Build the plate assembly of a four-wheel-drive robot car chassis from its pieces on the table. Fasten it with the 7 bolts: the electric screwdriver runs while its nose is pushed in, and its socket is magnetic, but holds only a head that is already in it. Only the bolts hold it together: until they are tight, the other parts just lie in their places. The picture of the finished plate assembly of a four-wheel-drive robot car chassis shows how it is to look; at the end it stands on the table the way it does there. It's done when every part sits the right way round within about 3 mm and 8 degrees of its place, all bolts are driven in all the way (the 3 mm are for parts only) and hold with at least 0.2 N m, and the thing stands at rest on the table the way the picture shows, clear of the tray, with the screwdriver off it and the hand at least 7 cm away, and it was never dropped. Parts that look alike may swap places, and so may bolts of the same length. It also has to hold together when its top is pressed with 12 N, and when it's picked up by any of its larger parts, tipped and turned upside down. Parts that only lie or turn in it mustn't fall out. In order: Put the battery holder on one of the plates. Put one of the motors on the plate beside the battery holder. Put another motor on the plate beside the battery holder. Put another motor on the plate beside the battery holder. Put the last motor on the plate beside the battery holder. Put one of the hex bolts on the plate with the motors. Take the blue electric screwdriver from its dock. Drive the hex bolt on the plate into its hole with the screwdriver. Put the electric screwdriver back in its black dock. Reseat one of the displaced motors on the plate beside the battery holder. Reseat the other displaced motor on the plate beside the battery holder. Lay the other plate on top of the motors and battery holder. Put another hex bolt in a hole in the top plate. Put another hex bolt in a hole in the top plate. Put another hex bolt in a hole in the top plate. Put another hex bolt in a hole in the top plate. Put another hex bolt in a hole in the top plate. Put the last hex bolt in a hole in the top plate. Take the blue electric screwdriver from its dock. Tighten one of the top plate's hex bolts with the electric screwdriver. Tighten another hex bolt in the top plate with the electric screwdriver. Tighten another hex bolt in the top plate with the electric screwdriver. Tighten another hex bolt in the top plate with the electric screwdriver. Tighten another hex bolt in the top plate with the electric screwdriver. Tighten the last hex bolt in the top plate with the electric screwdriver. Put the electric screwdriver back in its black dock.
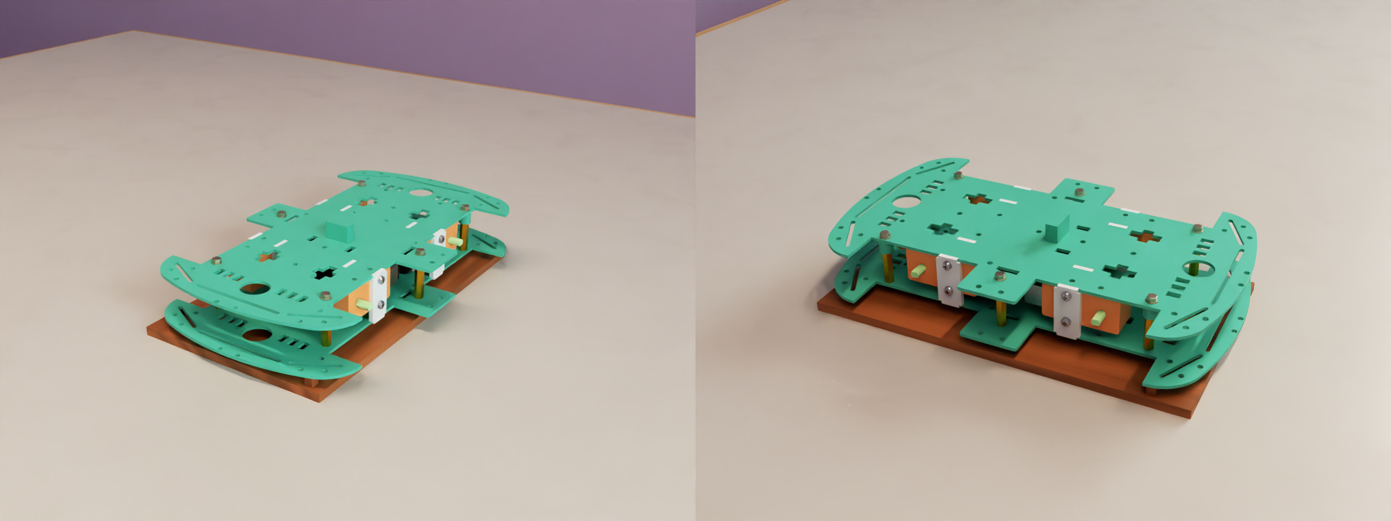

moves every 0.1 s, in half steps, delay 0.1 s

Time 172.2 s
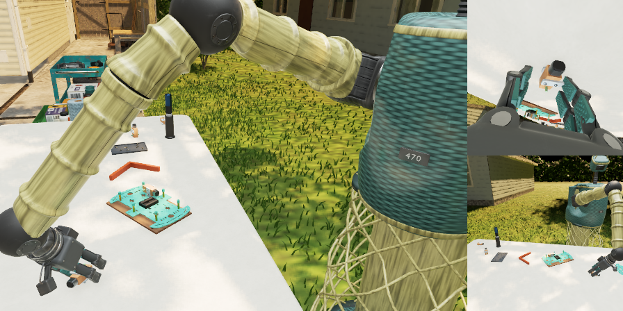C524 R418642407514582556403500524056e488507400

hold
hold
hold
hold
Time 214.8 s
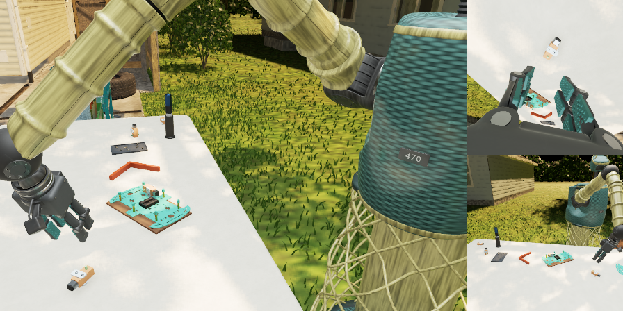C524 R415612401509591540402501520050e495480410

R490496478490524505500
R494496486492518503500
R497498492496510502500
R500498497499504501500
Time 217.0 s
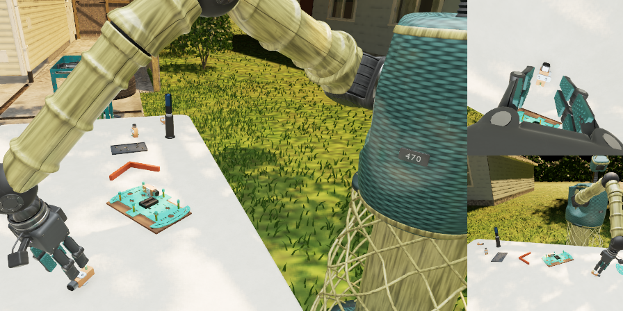C524 R413630397512594532407499537050e489493407

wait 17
R501500499
R503506500
R503514503
R502528504
R502538507503500500500
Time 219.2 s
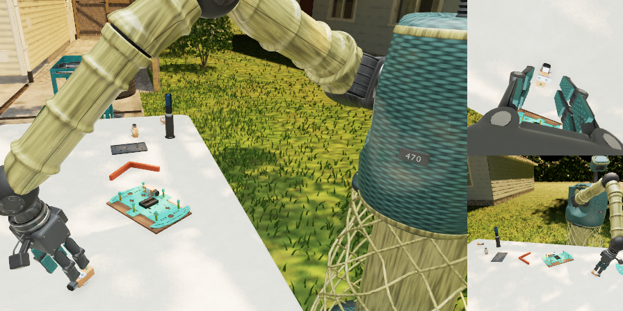C524 R414632397512594532407499537050e488495407

R503540511
R505536510e490520499
R505524507
R504514504
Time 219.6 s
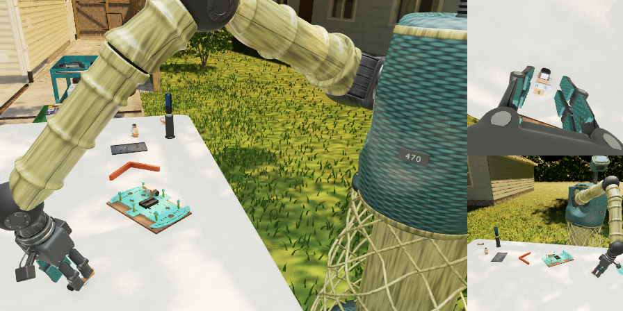C524 R414640399512594533407499537050e486500406

R503506503501500501500
hold
hold
hold
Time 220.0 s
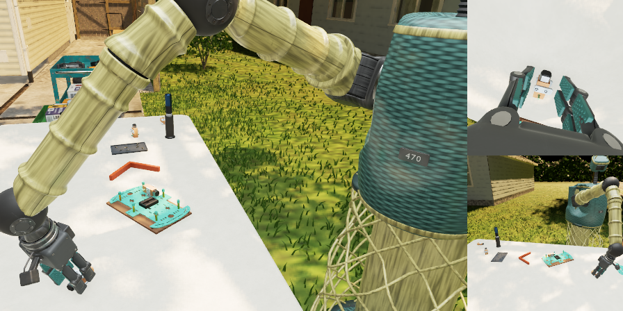C524 R414642400512593534407498537050e487500406

hold
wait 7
R500500500500500500464
hold
hold
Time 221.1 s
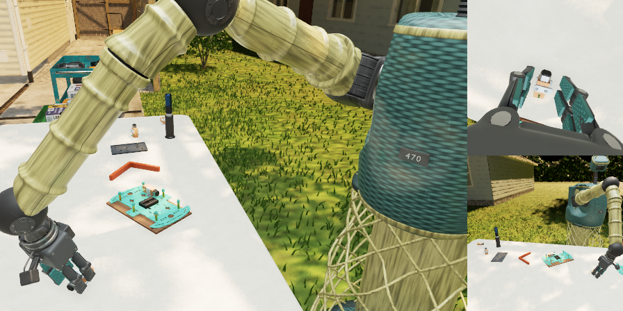C524 R414642400512593534407498537041e487500406

hold
hold
hold
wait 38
R501494499
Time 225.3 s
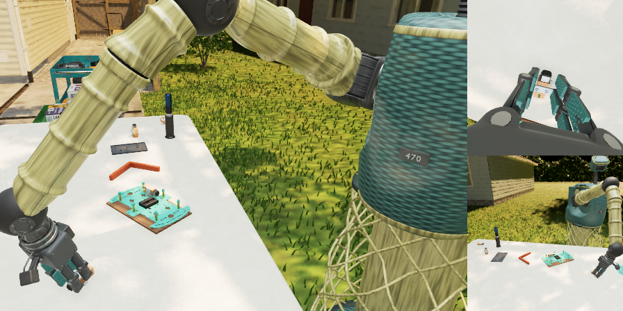C524 R414642400512593534407498537033e487500406

R501488499
R501474501500498500500
R504460504501496499500
R510456507501490496500
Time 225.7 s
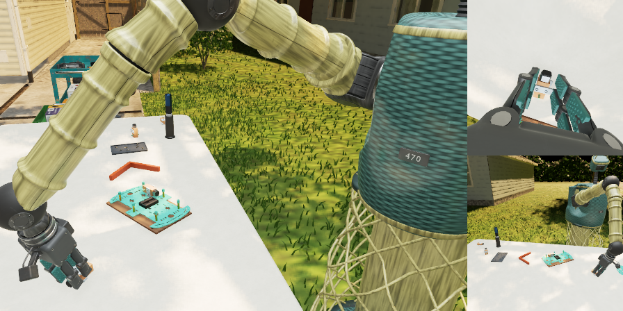C524 R415637400511593534406499535033e488496406

R516460506503482494500
R520472508504474493500
R523482507505468491500e513478504
R524490509507466490500
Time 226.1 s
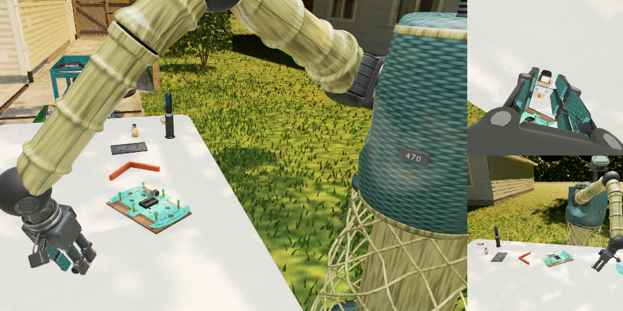C524 R419631401509592538402503517033e491490407

R526492510507466490500
R526490510507466490500
R529492510507466490500
R529494507506466487500
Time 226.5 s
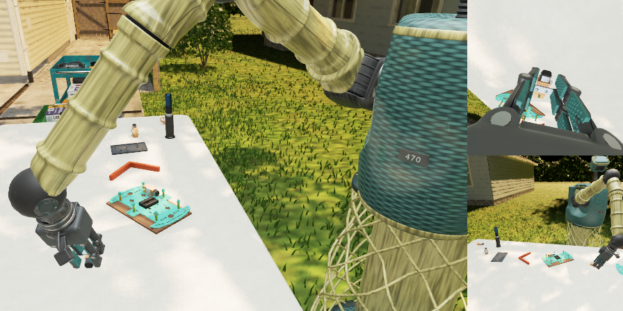C524 R424629404506590544401510492033e495486406

R527496506508466485500
R524496509508466485500e507488501
R526494510508466485500
R527494511508466485500
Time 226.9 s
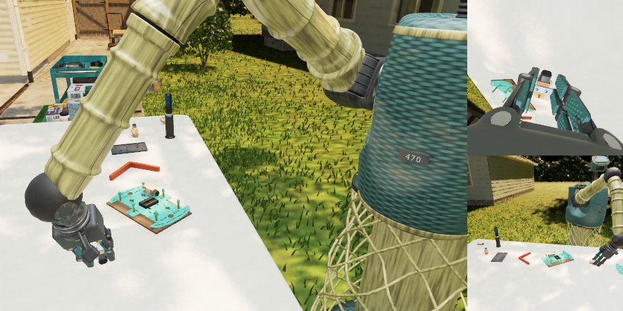C524 R430628405503587550408522468033e497484406

R529494510508468485500
R527496509508468485500
R526498507509468484500
R526498507511468483500e506494497
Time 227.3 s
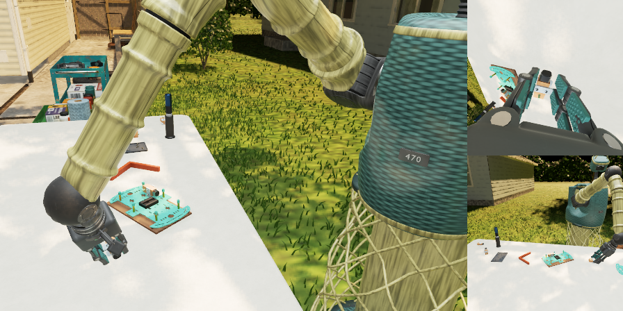C524 R435628408500583555421534448033e500482405

R524498509511468483500
R526496510511468483500
R529496510511470483500
R529494510511470483500
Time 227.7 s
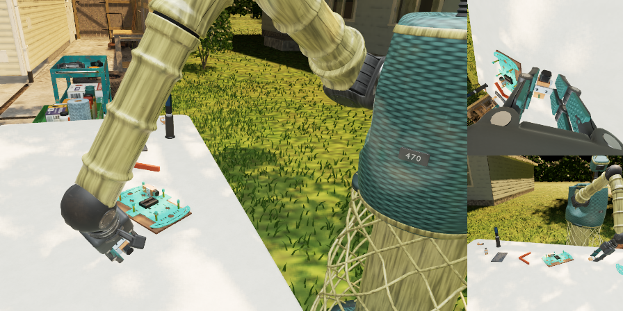C524 R441627409496579561441547435033e501480404

R527494511511470483500e506492503
R526496510510470480500
R526498510510472480500
R526500510512472481500
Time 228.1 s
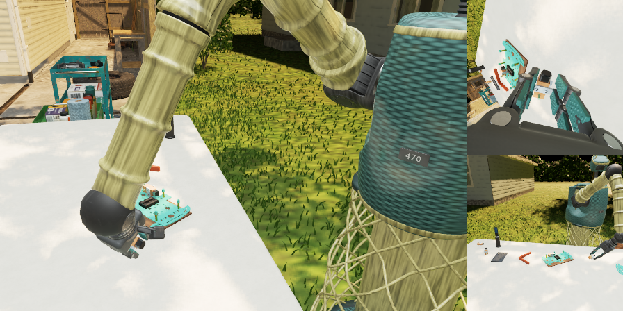C524 R447626412493575565464559428033e503479404

R529500510513472480500
R529498510513472480500
R526500510512472478500
R526500510513472477500
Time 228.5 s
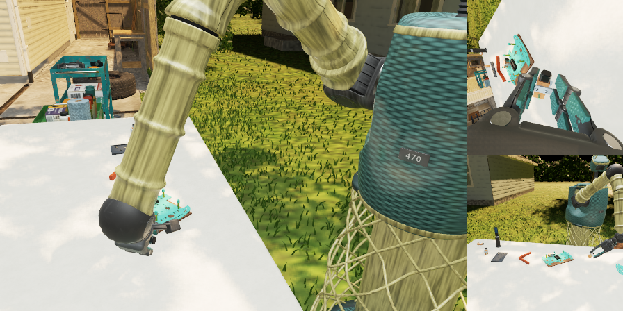C524 R452627414490570570490570429033e504478403

R527498509513474477500e497500503
R529496510513474477500
R527496511513474477500
R526498510516474477500
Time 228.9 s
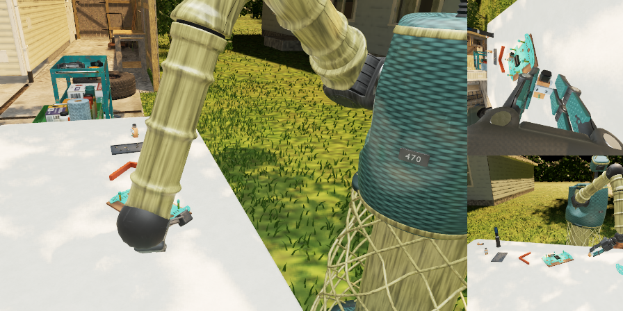C524 R458626416487566574513575435033e504478403

R526502510516476477500
R526504510514476475500e494506500
R524502509514476475500
R524500509514478475500
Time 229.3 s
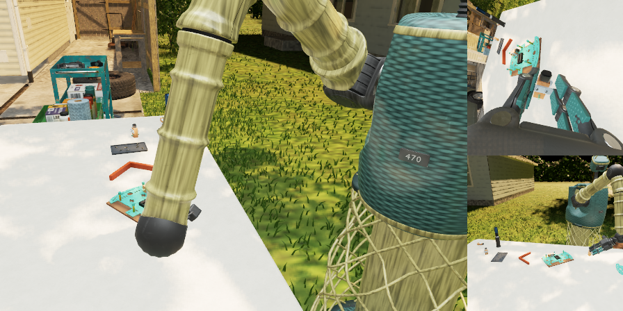C524 R464627418484560579541576451033e504480402

R526502507514478475500
R526502507516478474500e493508499
R527500509516480474500
R526500510516480474500
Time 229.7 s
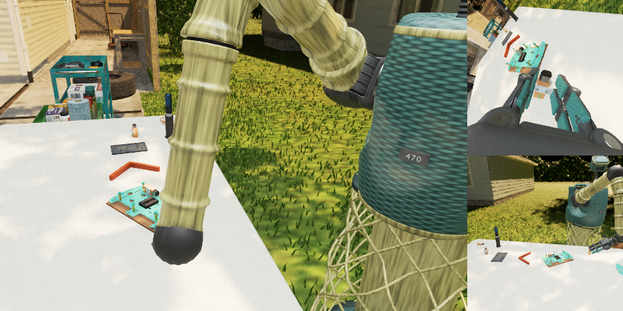C524 R469627420482554582562571467033e503481402

R527502511516480474500
R526502510517480472500
R527504509517480472500e491514498
R527504509517482472500
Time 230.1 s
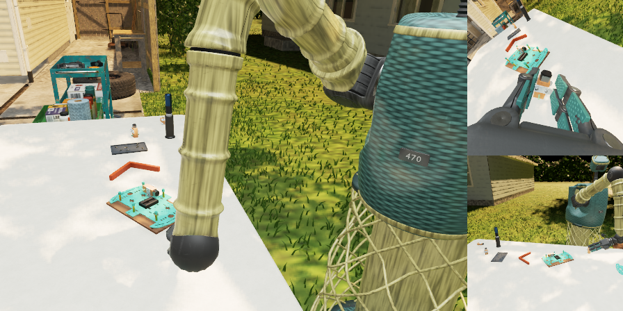C524 R475628422479548585580559486033e502484401

R526502510517482472500
R527502509517482472500
R527504511517482472500
R526504510518484471500e487520496
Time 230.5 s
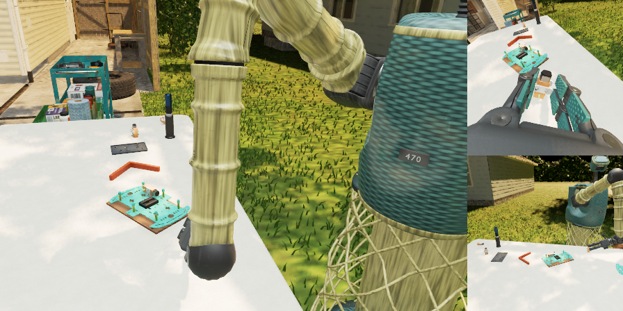C524 R481628424477541588591542504033e501487399

R527506509518486471500
R527508509518486471500
R527508509517486472500
R524510509517488472500e487526496
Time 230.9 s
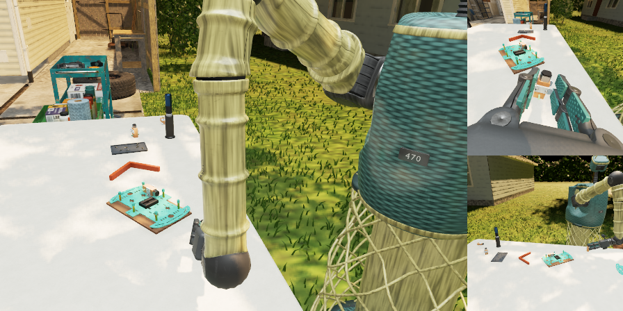C524 R486630426475535590596519519033e499492398

R522514512516488474500
R519524512513490480500
R517532508509492487500
R512534505505496491500
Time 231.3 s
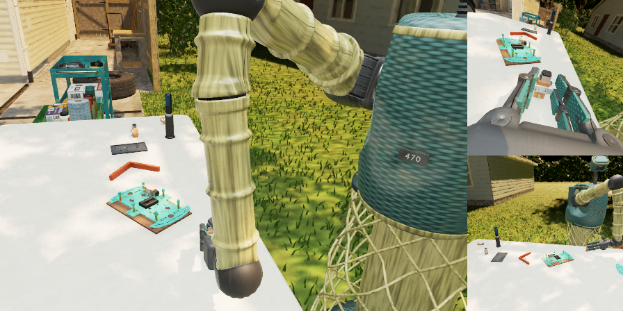C524 R491635428473530592596502527033e497499395

R506530505e488532495
R502520504
R500510503
R499502501
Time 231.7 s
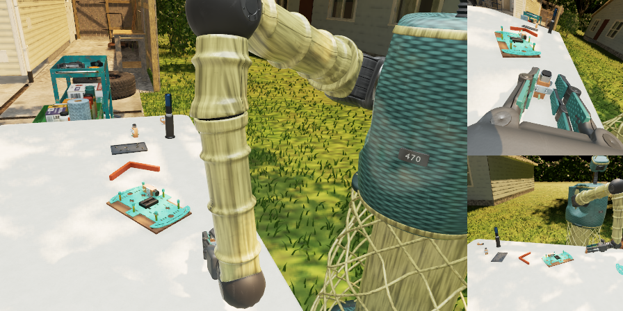C524 R491640429474529592596500528033e496504394

hold
hold
hold
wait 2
R500500500
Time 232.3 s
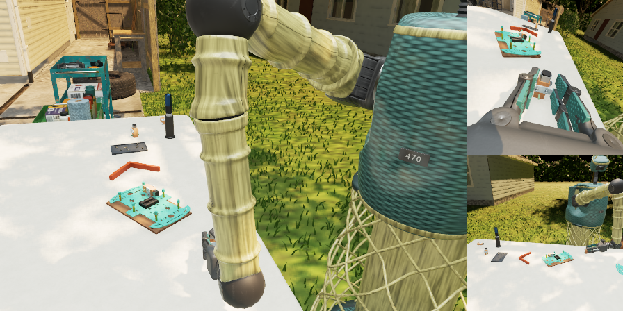C524 R491640429474530592596500528033e495504395

R500502500
R501504501
R500504503
hold
hold
